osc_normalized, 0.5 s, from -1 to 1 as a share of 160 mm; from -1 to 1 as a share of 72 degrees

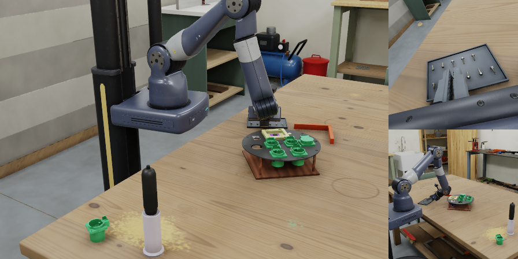R 396 109 34, -23 84 -50, 96 27 1, 6. Base. Camera 808 -1482 652, -37 85 -38, 92 39 -2

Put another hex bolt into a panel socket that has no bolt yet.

[0.110, -0.384, 0.407, -0.070, -0.266, 0.121, 0.92, 0.000, 0.000, 0.000]
